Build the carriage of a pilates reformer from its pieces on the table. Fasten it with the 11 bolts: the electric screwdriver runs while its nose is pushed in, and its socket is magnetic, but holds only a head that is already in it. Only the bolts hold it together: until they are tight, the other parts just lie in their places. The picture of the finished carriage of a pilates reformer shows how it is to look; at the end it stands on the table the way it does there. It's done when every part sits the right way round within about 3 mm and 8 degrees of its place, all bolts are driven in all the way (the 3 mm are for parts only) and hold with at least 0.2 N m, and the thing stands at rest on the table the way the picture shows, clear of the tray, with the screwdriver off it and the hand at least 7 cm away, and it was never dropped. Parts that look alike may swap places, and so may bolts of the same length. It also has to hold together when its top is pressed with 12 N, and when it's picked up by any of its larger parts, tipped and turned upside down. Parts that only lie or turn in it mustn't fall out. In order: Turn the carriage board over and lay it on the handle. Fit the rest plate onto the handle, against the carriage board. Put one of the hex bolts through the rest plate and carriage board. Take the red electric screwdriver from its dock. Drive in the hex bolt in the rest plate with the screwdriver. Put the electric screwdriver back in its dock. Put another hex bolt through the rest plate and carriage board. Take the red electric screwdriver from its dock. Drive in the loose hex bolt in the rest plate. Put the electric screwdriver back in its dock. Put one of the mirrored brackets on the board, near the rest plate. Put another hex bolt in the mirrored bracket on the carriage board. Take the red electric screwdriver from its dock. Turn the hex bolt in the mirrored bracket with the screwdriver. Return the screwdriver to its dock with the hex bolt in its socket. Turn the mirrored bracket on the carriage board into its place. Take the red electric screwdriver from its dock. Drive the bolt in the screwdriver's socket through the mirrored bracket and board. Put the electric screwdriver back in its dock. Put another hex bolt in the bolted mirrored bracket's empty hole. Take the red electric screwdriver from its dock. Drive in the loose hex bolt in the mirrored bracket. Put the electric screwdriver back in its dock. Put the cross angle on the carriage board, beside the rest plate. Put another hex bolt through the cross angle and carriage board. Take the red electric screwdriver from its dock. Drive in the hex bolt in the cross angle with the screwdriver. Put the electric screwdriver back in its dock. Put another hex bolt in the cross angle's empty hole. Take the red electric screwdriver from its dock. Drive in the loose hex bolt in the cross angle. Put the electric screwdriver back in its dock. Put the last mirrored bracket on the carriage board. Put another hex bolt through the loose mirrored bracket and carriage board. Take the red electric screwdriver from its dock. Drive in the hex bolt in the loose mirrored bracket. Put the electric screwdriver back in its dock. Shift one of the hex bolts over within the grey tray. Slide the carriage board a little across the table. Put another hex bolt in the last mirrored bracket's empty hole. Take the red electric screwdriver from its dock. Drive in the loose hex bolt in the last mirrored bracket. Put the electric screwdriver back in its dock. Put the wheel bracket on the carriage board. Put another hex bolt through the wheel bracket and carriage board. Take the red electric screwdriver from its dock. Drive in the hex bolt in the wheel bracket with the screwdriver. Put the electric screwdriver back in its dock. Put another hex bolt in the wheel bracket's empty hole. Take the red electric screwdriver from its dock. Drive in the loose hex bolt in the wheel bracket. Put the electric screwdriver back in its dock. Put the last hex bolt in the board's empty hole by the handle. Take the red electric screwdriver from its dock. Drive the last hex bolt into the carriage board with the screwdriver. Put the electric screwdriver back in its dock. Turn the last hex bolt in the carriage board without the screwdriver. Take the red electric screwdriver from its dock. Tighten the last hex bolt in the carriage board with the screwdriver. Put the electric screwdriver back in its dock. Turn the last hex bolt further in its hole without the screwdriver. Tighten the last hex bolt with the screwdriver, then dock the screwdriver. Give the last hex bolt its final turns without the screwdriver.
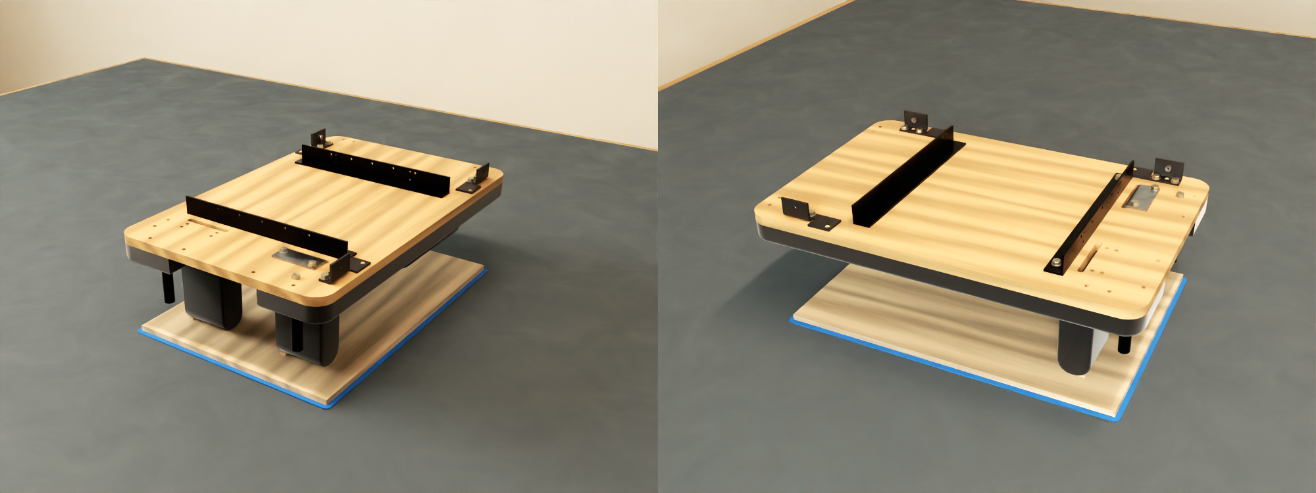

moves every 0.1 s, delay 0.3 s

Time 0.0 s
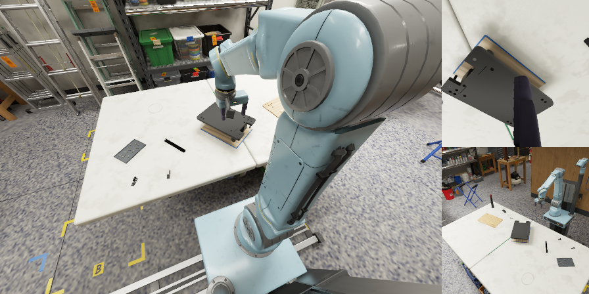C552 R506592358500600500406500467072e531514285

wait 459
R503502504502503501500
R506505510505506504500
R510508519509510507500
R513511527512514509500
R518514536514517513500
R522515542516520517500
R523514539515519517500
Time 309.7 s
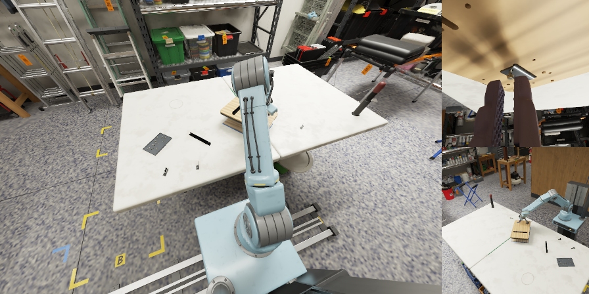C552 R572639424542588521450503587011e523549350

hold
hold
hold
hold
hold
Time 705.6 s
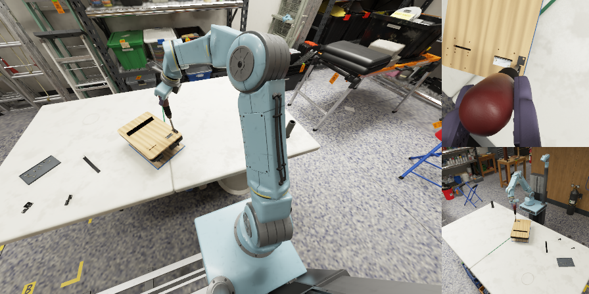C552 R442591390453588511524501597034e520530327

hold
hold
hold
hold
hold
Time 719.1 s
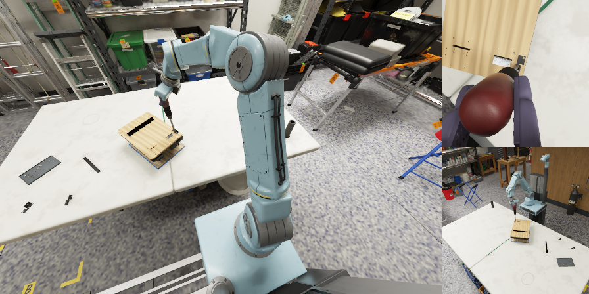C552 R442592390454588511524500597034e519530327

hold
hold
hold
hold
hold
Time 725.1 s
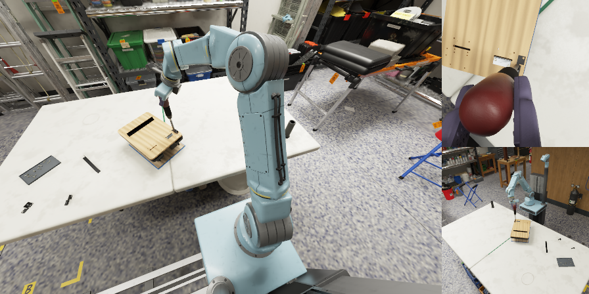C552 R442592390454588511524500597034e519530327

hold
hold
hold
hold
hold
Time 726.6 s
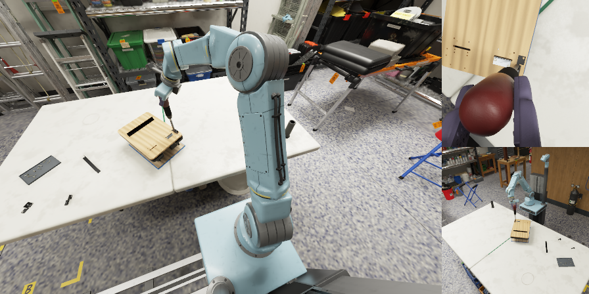C552 R442592390454588511524500597034e519530327

hold
hold
hold
hold
hold
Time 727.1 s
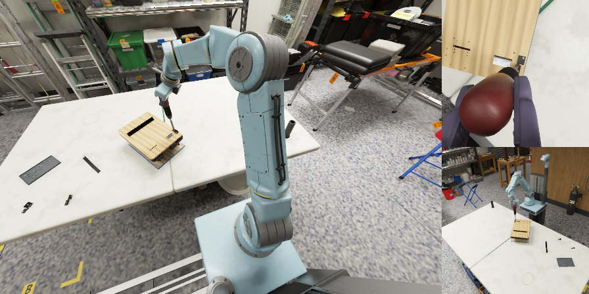C552 R442592390454588511524500597034e519530327

hold
hold
hold
hold
hold
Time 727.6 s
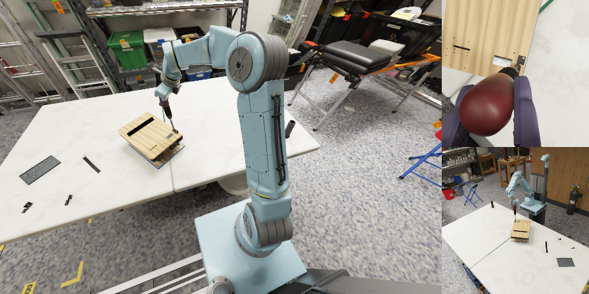C552 R442592390454588511524500597034e519530327

hold
hold
hold
hold
hold
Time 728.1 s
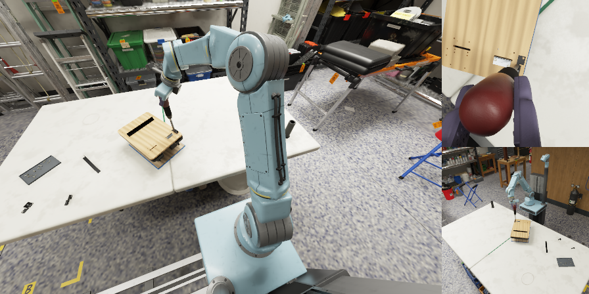C552 R442592390454588511523500597034e519530327

hold
hold
hold
hold
hold
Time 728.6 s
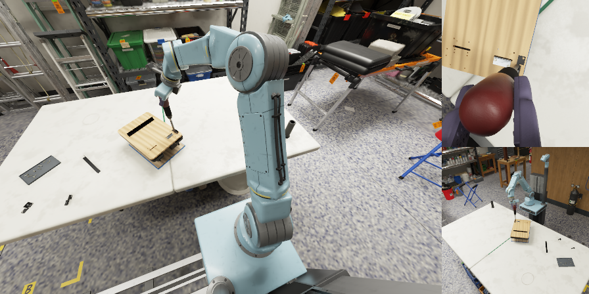C552 R442592390454588511524500597034e519530327

hold
hold
hold
hold
hold
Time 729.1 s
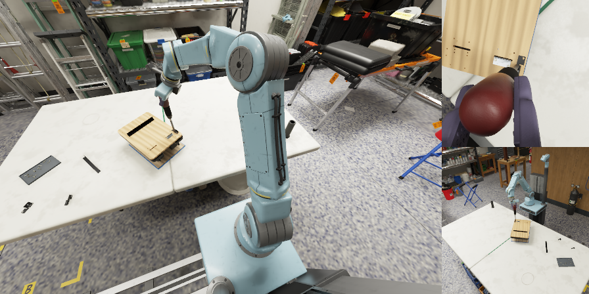C552 R442592390454588511524500597034e519530327

hold
hold
hold
hold
hold
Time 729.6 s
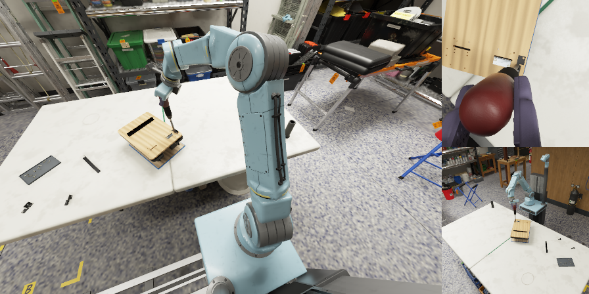C552 R442592390454588511524500597034e519530327

hold
hold
hold
hold
hold
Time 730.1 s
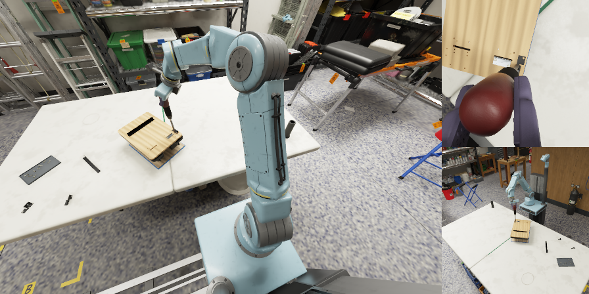C552 R442592390454588511524500597034e519530327

hold
hold
hold
hold
hold
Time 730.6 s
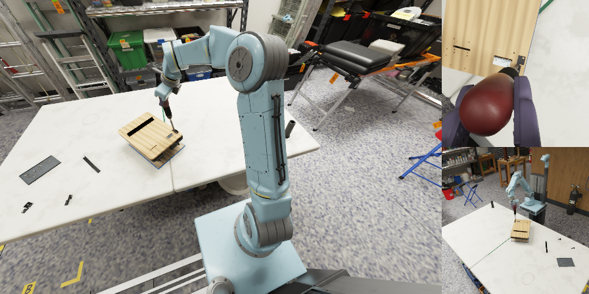C552 R442592390454588511524500597034e519530327

hold
hold
hold
hold
hold
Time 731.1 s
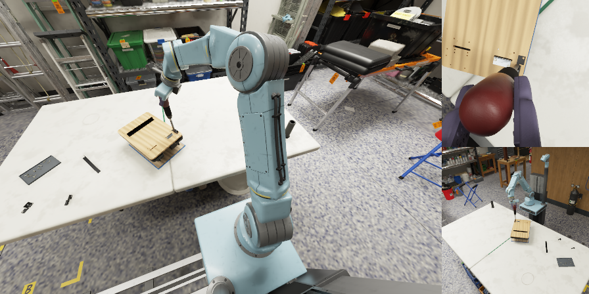C552 R442592391454588511524500597034e519530327

hold
hold
hold
R500500501
R501501502503500499500
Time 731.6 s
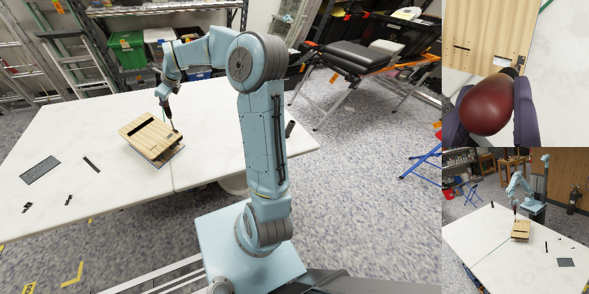C552 R442592390454588511524500597034e519530327

R501501503502500500500
R502501504
R502500503502500500500
R502500503502500500500
R501500503501500500500
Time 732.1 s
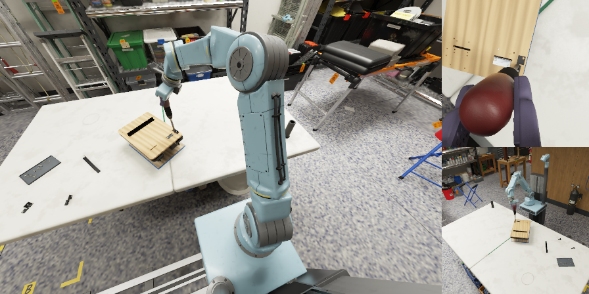C552 R442593391453588510524501597034e520530327

R501500504
R502500503502500500500
hold
hold
hold
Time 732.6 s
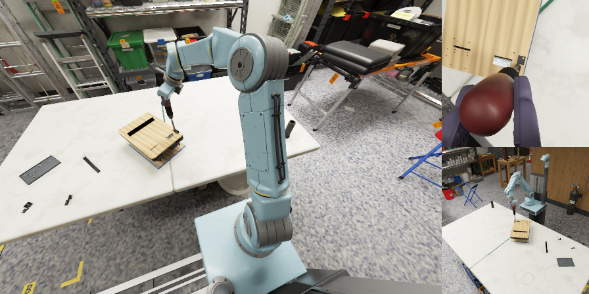C552 R443593393452587509523503597034e520531329

R500499501502500500500
hold
hold
hold
hold
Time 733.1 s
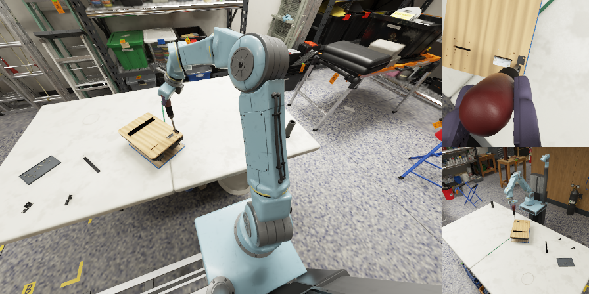C552 R443593393452587509523503597034e521531329

hold
R500499500
hold
hold
hold
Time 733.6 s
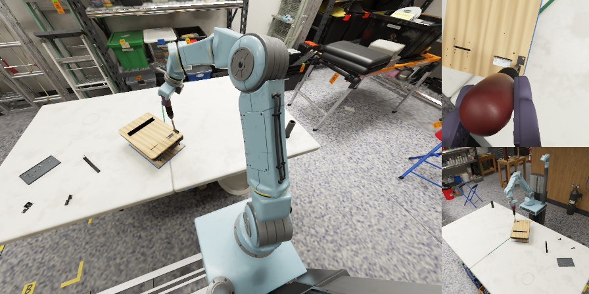C552 R443593393452587509523503597034e521532329

R500499500501501500500
hold
R500499500
hold
hold
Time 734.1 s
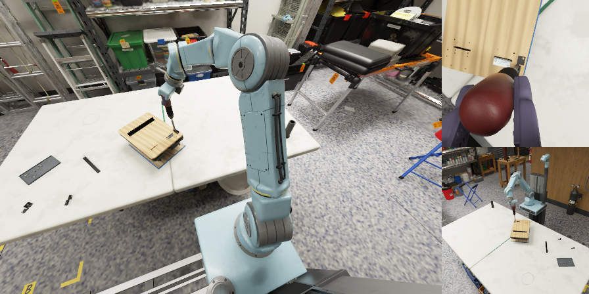C552 R443594393452587509524504597034e521531329

hold
hold
hold
R500499500501500500500
hold
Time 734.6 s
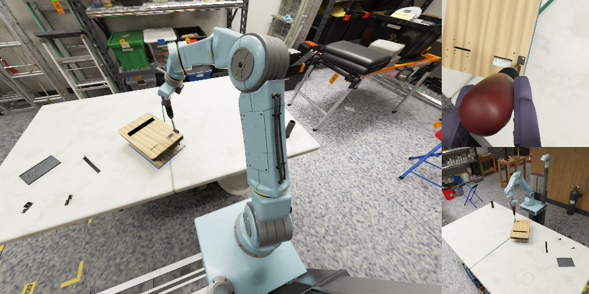C552 R443594393452587509524503597034e521531329

hold
R500499500500500500500
hold
hold
hold
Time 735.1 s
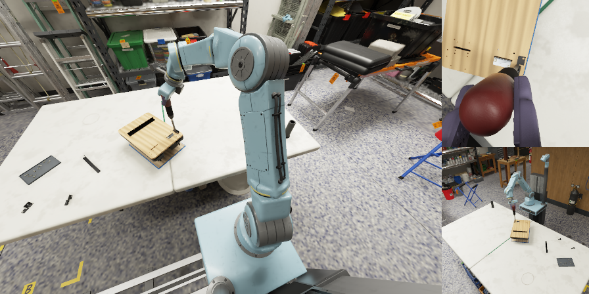C552 R443594393452587509524503597034e521531329

hold
hold
hold
hold
hold
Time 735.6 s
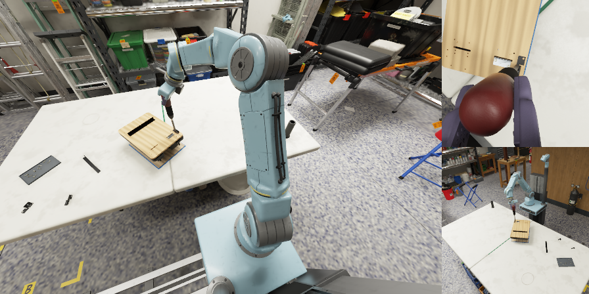C552 R443594393452587509524504597034e521531329

hold
hold
hold
hold
hold
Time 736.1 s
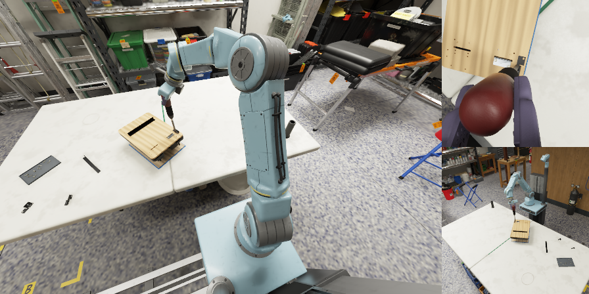C552 R443594393452587509524504597034e521531329

R501499500500500501500
hold
hold
hold
hold
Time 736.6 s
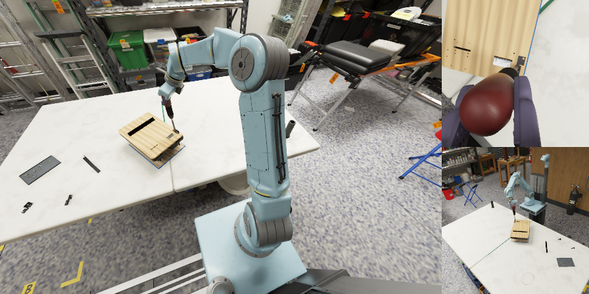C552 R443594393451587508524504597034e521531329

hold
hold
hold
hold
hold
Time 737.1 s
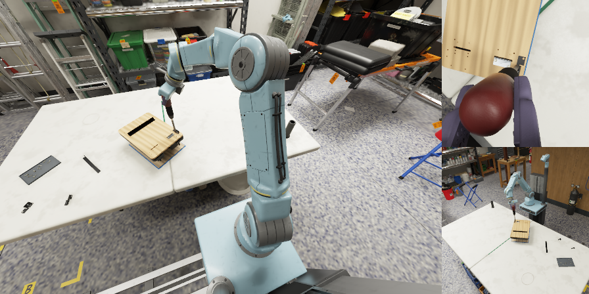C552 R443594393451587509524504597034e521531329

hold
hold
hold
hold
hold
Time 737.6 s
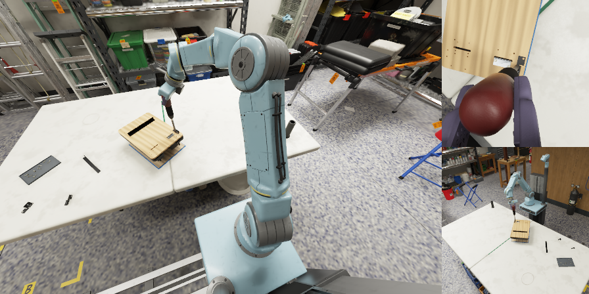C552 R443594393451587509524504597034e521531329

hold
hold
hold
hold
hold
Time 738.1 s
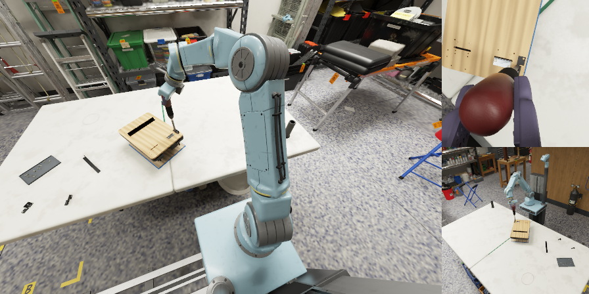C552 R443594393451587509524504597034e521531329

hold
hold
hold
hold
hold
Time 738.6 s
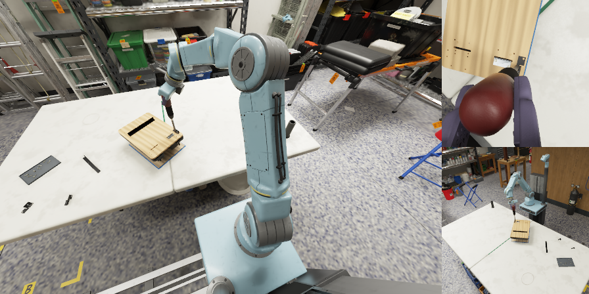C552 R443594393451587509524504597034e521531329

hold
hold
hold
hold
R500498499
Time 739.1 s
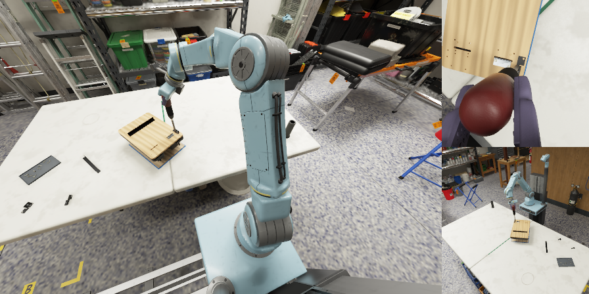C552 R443594393451587508524504597034e521532329

hold
hold
hold
hold
hold
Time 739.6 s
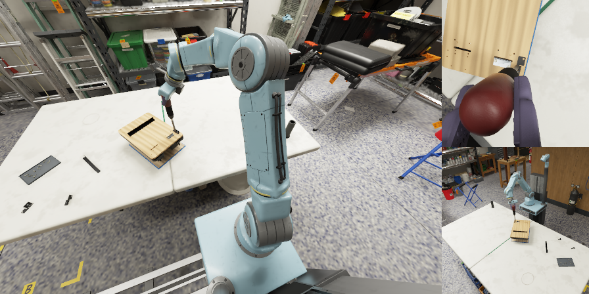C552 R443594393451587509524504597034e521531329

hold
hold
hold
hold
hold
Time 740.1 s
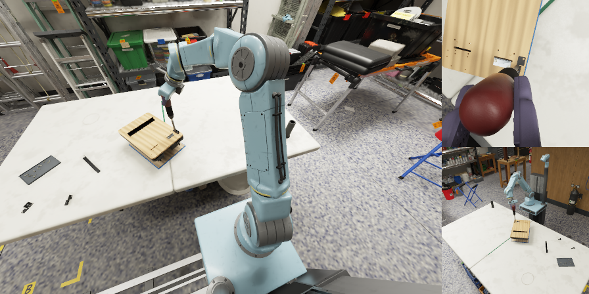C552 R443594393451587509524504597034e521531329

hold
hold
hold
hold
hold
